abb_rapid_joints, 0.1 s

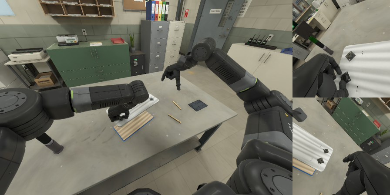R joints 81 72 -50 106 83 -83 16, 472 -362 1091, 1 0 -100, 97 26 1, 71, tips 15 -12 123, 15 105 124, 6 43 74, -10 40 66, -21 39 60. L joints 102 -8 -100 80 79 -111 143, 452 -57 958, 0 1 -100, -52 -86 0, 7, tips 18 -31 107, 18 -63 108, 7 -44 72, -10 -41 64, -21 -39 58. Torso joints 275. Base. Head -24 36. Camera 99 -39 1375, 70 -33 -64, -41 -91 2
T_ROB_R: MoveAbsJ [81.3,72.2,-50.2,105.9,83.4,-82.8,16.4], vmax, fine, tool0;
T_ROB_R: g_MoveTo 71.5;
T_ROB_R: Set_thumb [15.1,-12.3,123.0];
T_ROB_R: Set_index [15.1,105.2,123.8];
T_ROB_R: Set_middle [6.1,43.2,74.1];
T_ROB_R: Set_ring [-9.9,39.8,66.4];
T_ROB_R: Set_little [-21.3,38.6,60.3];
T_ROB_L: MoveAbsJ [102.2,-7.6,-100.3,80.3,79.4,-110.7,142.8], vmax, fine, tool0;
T_ROB_L: g_MoveTo 6.9;
T_ROB_L: Set_thumb [17.6,-31.4,106.7];
T_ROB_L: Set_index [18.0,-62.7,107.9];
T_ROB_L: Set_middle [6.7,-43.9,72.1];
T_ROB_L: Set_ring [-10.0,-41.1,63.9];
T_ROB_L: Set_little [-21.3,-39.0,58.2];
Set_torso [274.8];
Set_base [0.0,0.0,0.0];
Set_head [-24.4,36.5];

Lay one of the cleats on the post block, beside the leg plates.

T_ROB_R: Set_thumb [14.9,-11.9,123.1];
T_ROB_R: Set_index [15.9,105.6,124.2];
T_ROB_R: Set_middle [6.3,43.8,74.6];
T_ROB_R: Set_little [-21.3,38.6,60.2];
T_ROB_L: MoveAbsJ [103.0,-7.4,-99.6,80.3,79.8,-111.3,142.3], vmax, fine, tool0;
T_ROB_L: g_MoveTo 16.5;
T_ROB_L: Set_thumb [16.7,-24.5,106.7];
T_ROB_L: Set_index [16.9,-69.6,107.4];
T_ROB_L: Set_middle [6.2,-43.6,73.6];
T_ROB_L: Set_ring [-10.0,-40.9,65.2];
T_ROB_L: Set_little [-21.1,-39.3,59.4];
Set_head [-24.3,36.5];
